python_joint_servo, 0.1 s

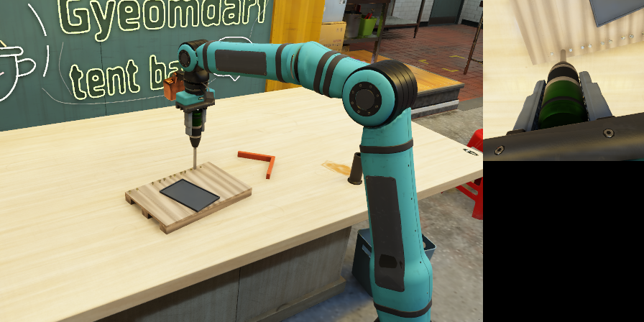R joints -10 14 86 -1 80 4, 785 127 168, 1 -1 -100, -11 99 -1, 38. Base. Camera -257 784 725, 68 -56 -47, -60 -80 7
arm.servo_j([-0.176, 0.240, 1.508, -0.009, 1.389, 0.066])
arm.gripper.move(0.038)
base.move(0.000, 0.000, 0.000)

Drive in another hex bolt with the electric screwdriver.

arm.servo_j([-0.175, 0.241, 1.517, -0.006, 1.379, 0.065])
arm.gripper.move(0.022)
